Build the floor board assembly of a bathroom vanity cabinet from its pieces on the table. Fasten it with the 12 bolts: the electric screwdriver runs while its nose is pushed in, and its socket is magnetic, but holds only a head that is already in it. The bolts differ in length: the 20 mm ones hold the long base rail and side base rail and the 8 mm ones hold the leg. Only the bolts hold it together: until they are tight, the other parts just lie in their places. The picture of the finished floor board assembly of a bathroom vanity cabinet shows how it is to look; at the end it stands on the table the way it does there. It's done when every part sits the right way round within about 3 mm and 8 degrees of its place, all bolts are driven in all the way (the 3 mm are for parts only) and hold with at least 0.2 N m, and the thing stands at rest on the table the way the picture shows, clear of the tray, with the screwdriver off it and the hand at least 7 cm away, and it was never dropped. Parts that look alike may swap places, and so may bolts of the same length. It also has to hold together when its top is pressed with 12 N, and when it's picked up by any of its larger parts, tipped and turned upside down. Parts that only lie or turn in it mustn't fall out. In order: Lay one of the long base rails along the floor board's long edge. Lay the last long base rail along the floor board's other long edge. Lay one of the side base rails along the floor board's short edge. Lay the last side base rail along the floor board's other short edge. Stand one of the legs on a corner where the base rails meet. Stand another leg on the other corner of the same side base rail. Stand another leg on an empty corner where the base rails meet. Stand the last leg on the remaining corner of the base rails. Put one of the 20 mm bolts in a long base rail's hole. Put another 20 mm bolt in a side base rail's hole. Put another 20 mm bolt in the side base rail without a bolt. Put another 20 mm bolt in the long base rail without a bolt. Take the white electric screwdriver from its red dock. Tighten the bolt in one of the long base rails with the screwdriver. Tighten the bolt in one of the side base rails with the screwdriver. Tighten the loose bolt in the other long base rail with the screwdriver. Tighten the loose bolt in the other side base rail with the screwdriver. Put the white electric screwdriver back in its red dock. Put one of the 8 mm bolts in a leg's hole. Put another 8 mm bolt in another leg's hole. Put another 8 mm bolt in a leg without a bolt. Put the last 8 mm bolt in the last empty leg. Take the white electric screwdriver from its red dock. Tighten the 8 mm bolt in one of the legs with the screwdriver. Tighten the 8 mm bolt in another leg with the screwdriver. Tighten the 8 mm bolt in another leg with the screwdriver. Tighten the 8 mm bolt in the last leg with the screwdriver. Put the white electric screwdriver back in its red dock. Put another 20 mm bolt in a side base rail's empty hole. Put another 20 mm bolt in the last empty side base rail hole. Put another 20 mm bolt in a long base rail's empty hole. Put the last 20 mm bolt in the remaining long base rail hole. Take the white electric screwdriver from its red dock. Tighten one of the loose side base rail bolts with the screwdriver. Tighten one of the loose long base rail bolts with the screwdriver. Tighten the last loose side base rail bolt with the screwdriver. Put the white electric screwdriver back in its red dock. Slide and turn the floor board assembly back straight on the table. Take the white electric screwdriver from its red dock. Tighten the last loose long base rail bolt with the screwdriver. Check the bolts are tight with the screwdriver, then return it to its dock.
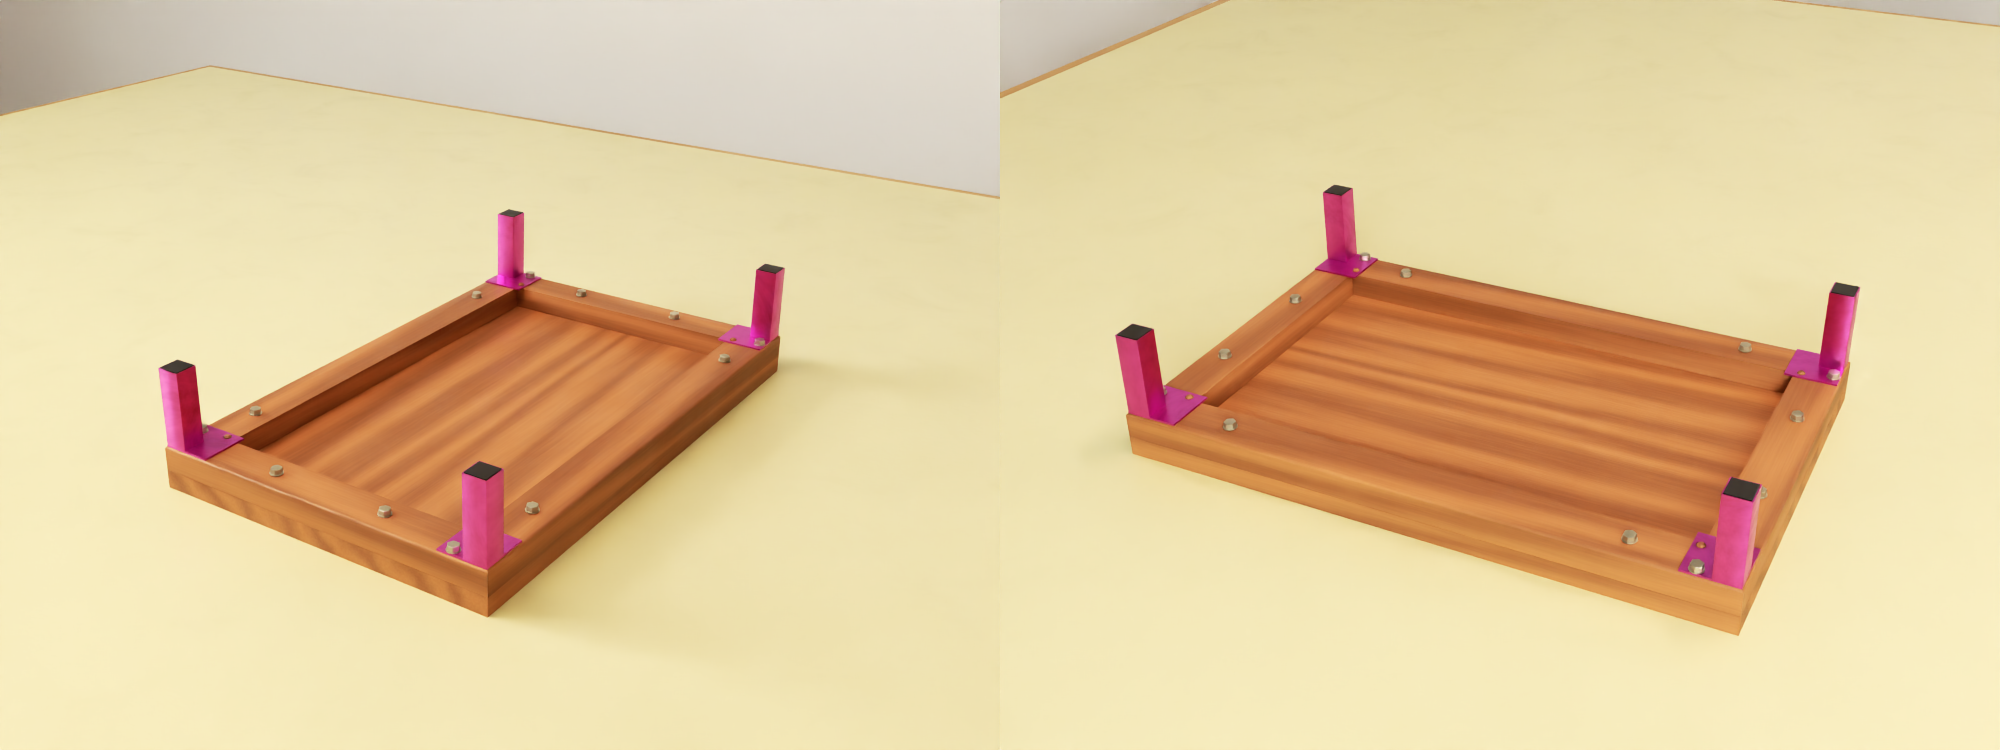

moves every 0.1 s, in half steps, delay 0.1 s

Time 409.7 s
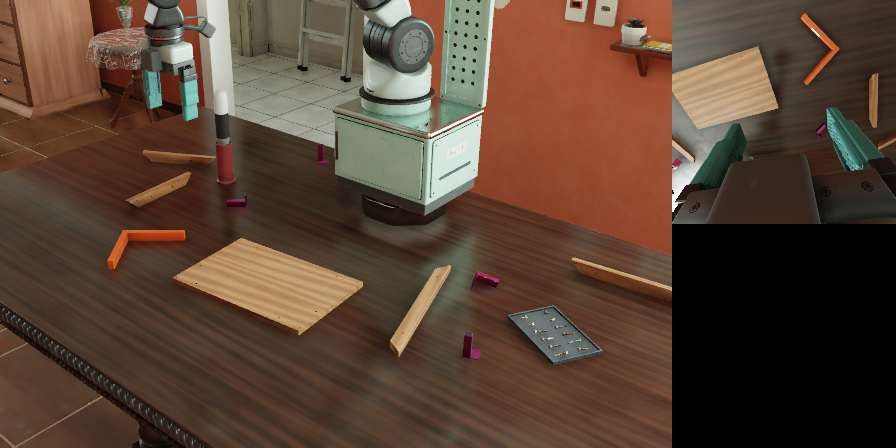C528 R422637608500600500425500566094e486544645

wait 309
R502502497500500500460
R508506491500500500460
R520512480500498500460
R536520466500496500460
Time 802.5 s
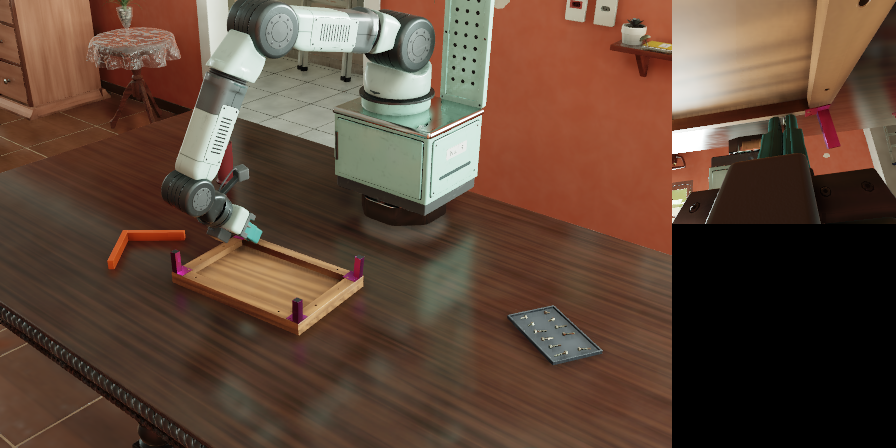C528 R457705613543569559419502558006e466597610

R492500487
R492502487
R494502491
R494502494
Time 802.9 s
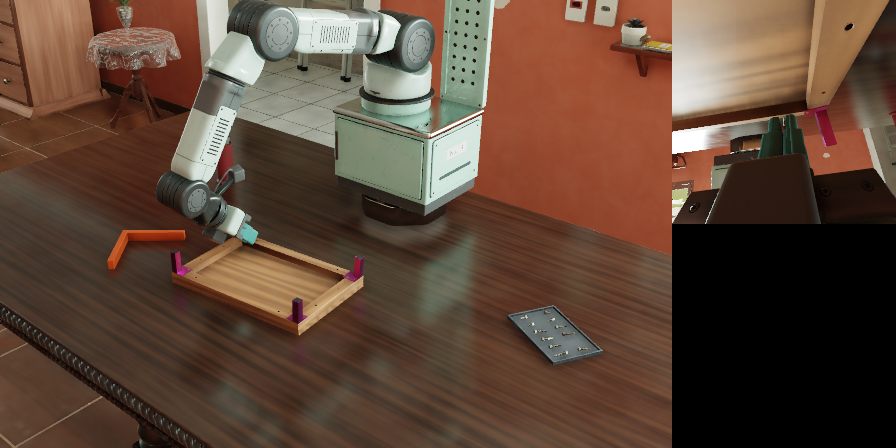C528 R455704610543569559419502558006e466599609

R497500498498500499500
R500500500
hold
hold
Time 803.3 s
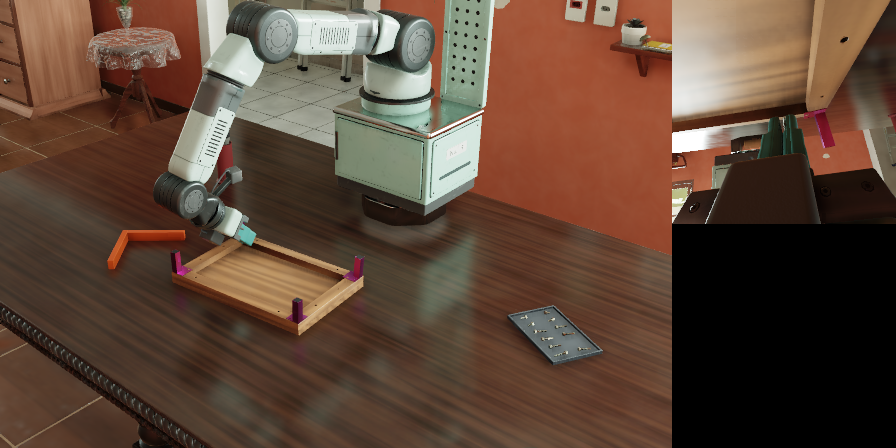C528 R454704609543569558419502558006e465599609

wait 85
R501496498
hold
R502502497500502500500
hold
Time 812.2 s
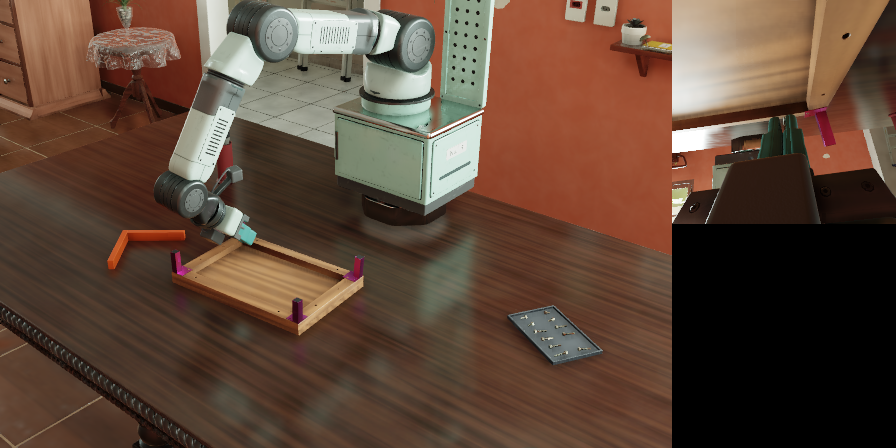C528 R454704609543569558419502558006e466599609

hold
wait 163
R501500498
R505498496
R514498490
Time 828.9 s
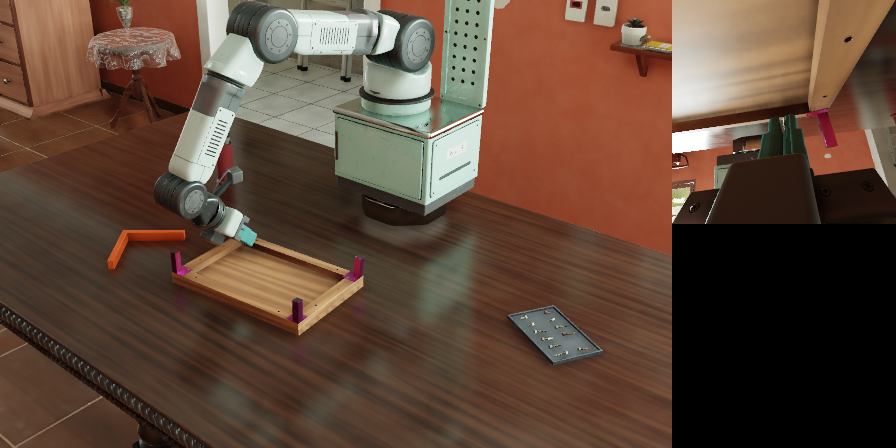C528 R455704609544569558419502559006e466600609

R524496485
R540498479
R552498475
R560500470
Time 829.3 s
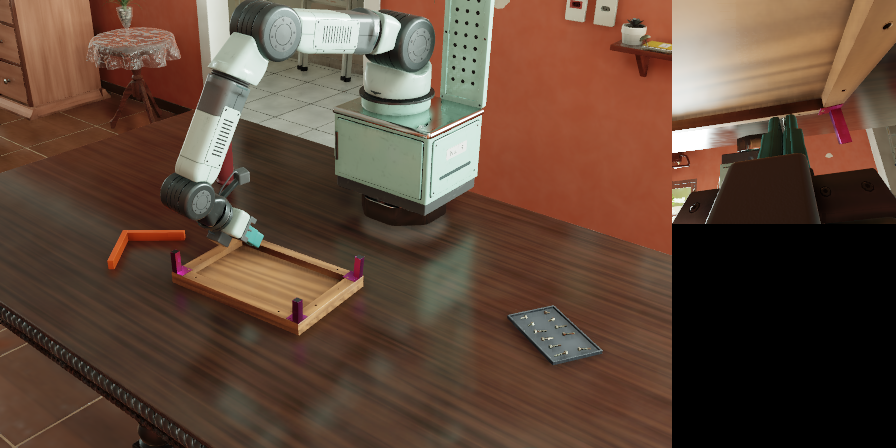C528 R459704606544569558419502559006e468598607

R561502468
R555504471
R544502476
R533500483
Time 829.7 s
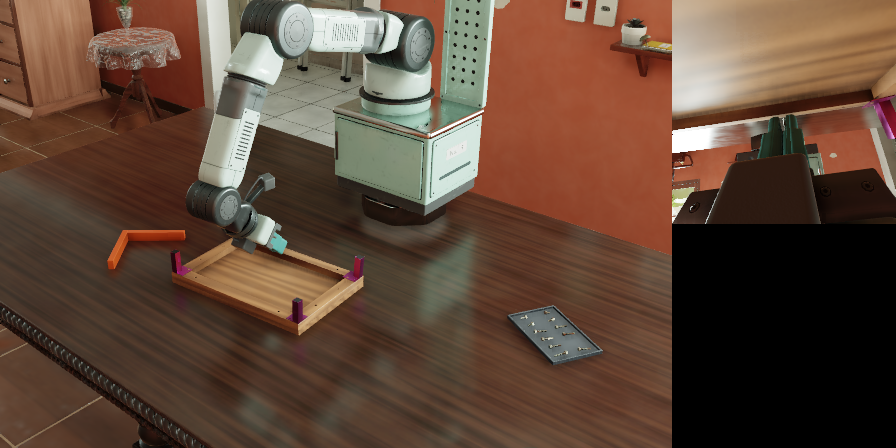C528 R471704600544569558419502559006e473596603

R518500490
R506502494
hold
hold
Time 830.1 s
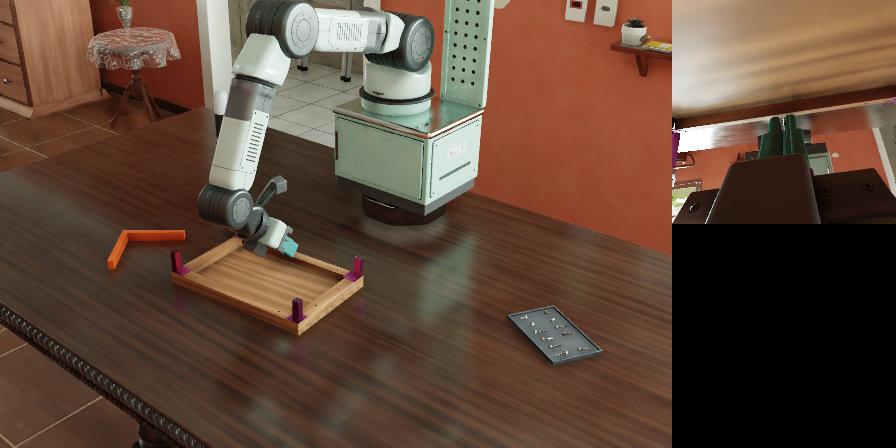C528 R476704597544569558419502559006e475596601

hold
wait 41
R500502500
R500504500
hold
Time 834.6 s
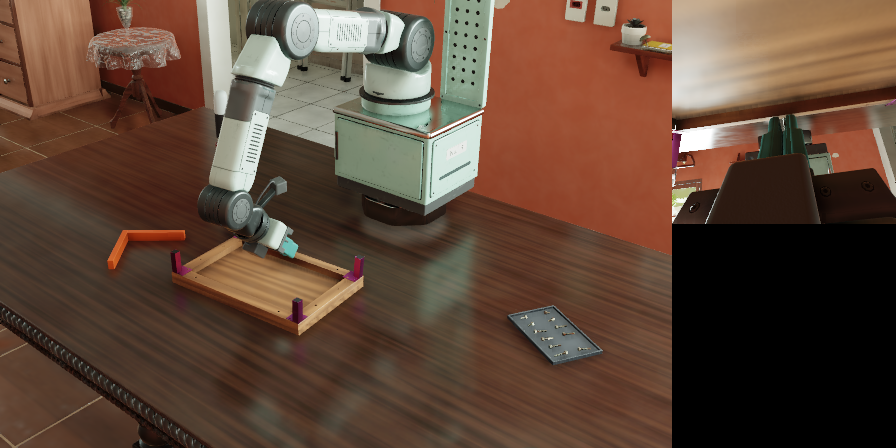C528 R476705597544569558419502559006e475596601

R501502498
R501502498
R502502501
R502504501
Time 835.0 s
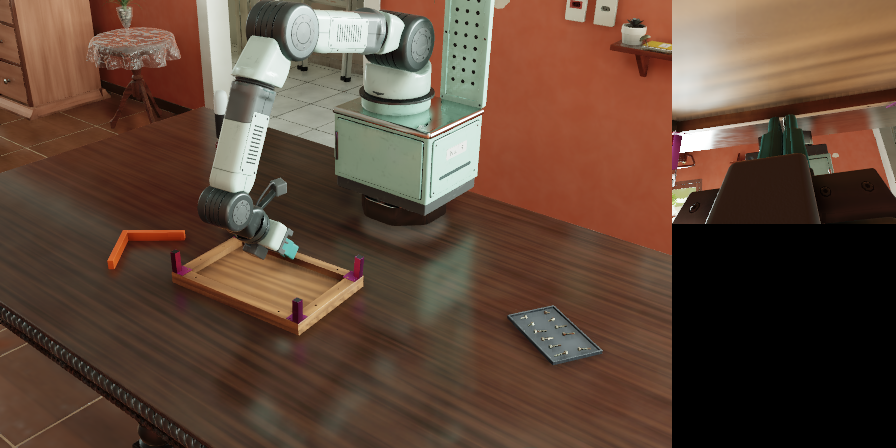C528 R476705597544569558419502559006e475597601

hold
R501504503
R501504503
hold
hold
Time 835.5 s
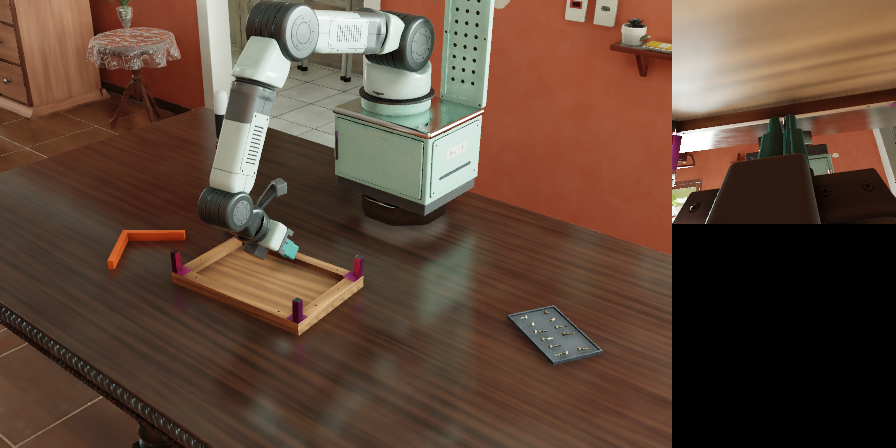C528 R476705597544569558419502559006e475597601

hold
hold
hold
hold
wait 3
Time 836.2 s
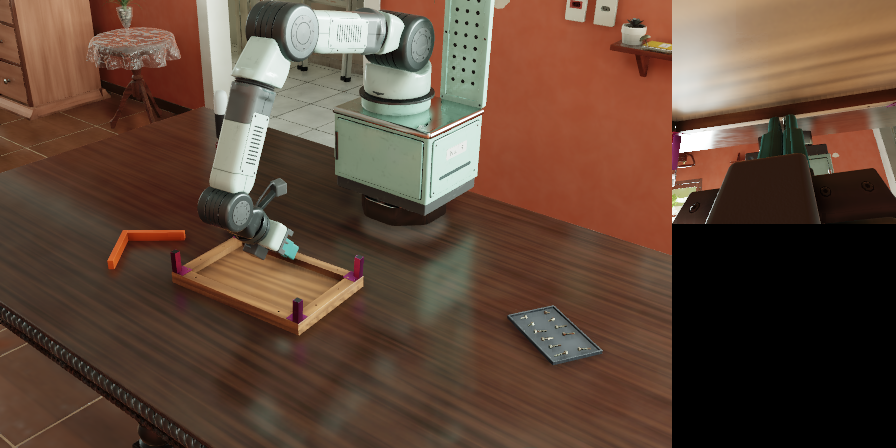C528 R476705597544569558419502559006e475597601

R500504500
hold
hold
hold
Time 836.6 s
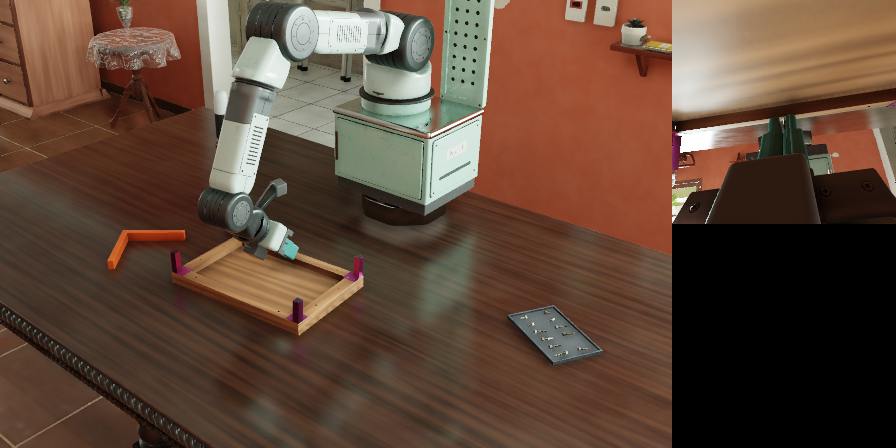C528 R476706597544569558419502559006e475597601

hold
hold
hold
hold
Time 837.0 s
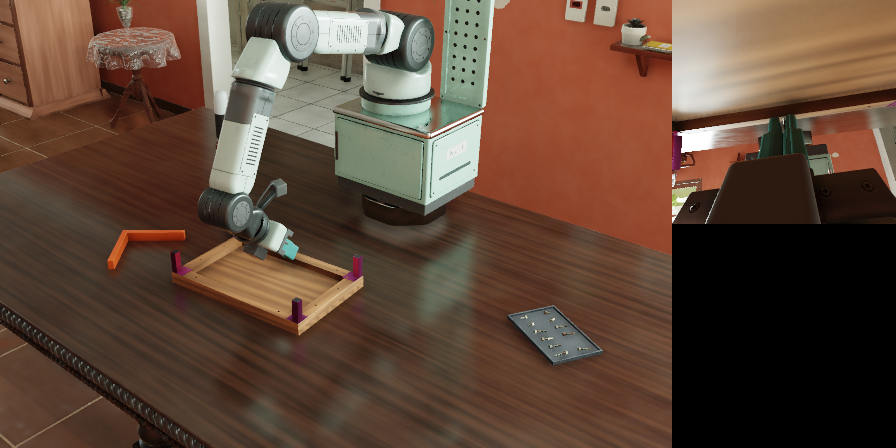C528 R476706597544569558419502559006e475597601

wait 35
R500498500
R499490502
R492478505
R485470509
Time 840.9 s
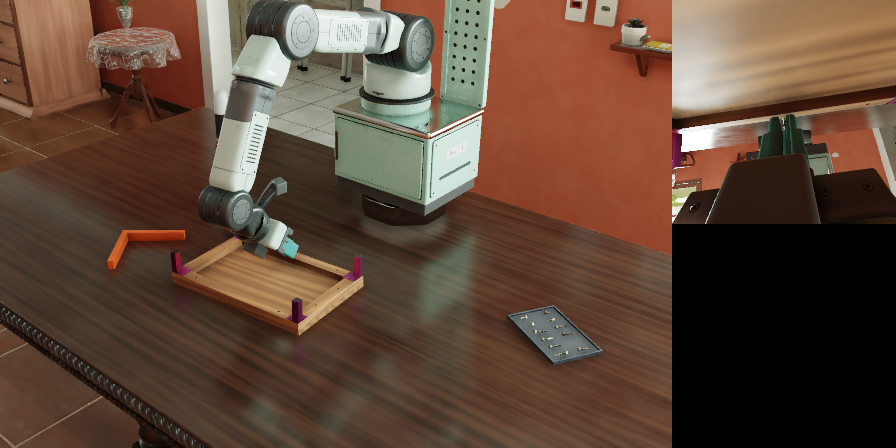C528 R476704597544569558419502559006e475597601

R466470519
R448476528
R434486536
R426492540
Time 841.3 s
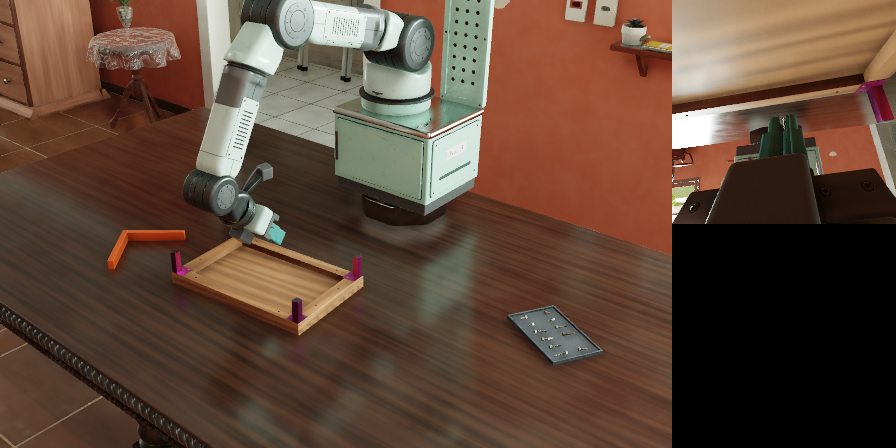C528 R468699602544569557419502559006e473592604

R435504537
R450514529502500501500
R468522520
R485524509
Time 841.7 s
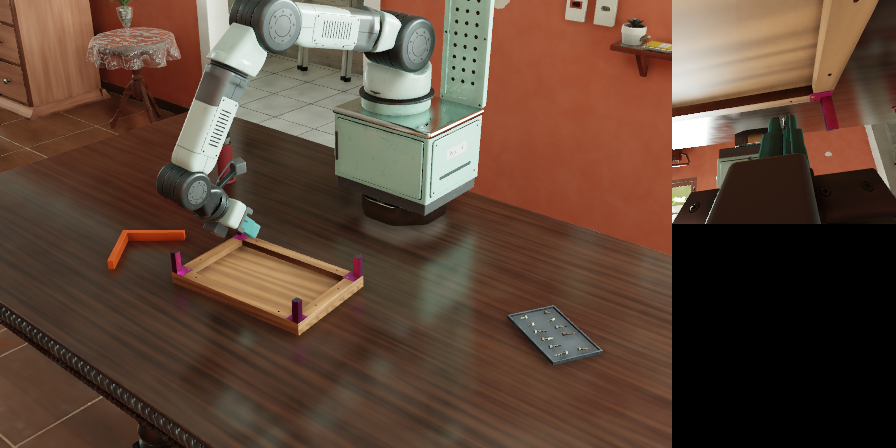C528 R455700609544569558419502559006e467595609

R496522502
R497516501
hold
hold
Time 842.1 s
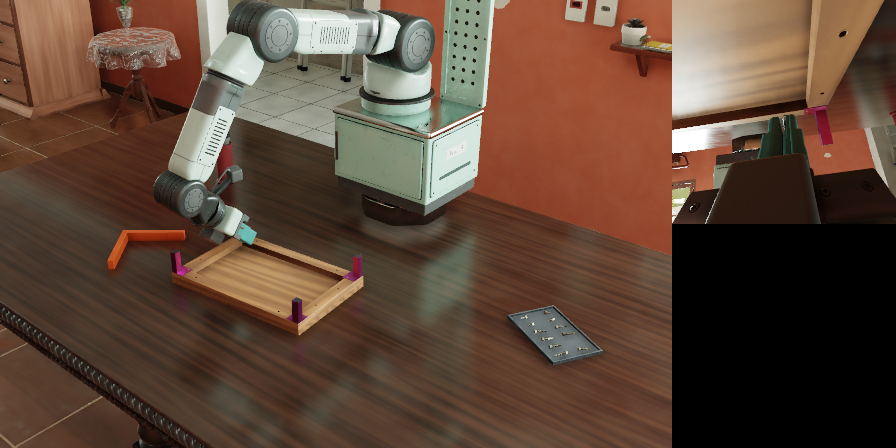C528 R454704609544569558419502559006e466599609

hold
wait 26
R502500501
R504500505501500498500
R505502508
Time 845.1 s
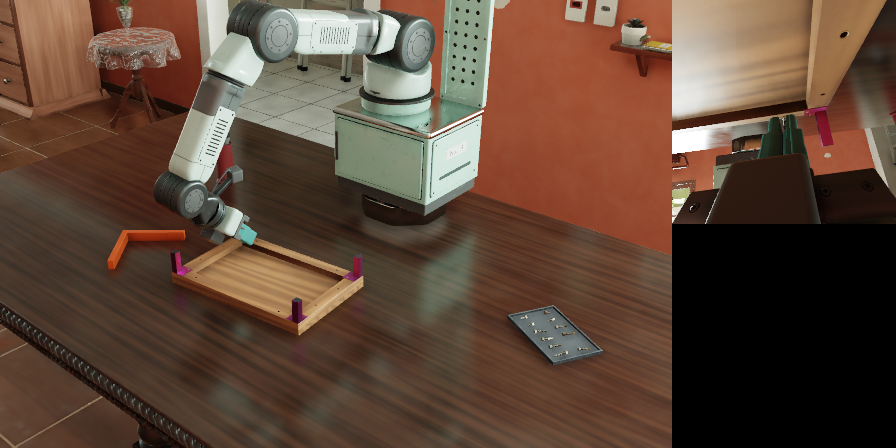C528 R454704610544569558419502559006e466599609

R505502508
R506502506499500497500
R504502505
R503502507
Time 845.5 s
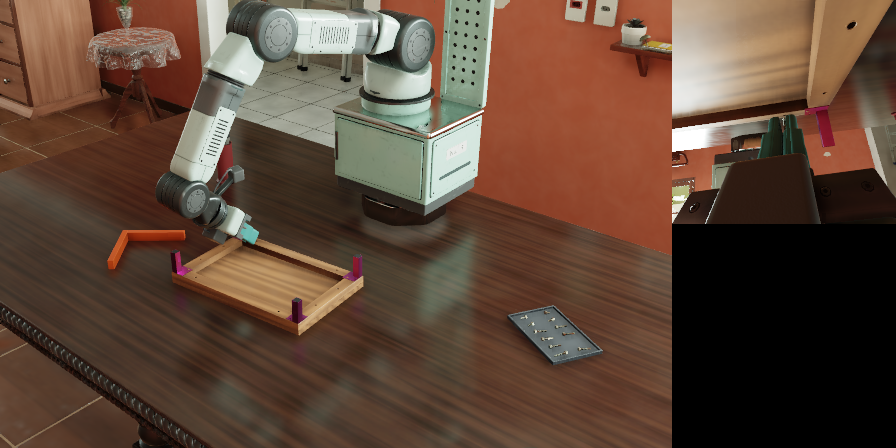C528 R456704611545568558419503559006e465599609

R503502507
R503502507501500498500
R504502505499500497500
R502502504
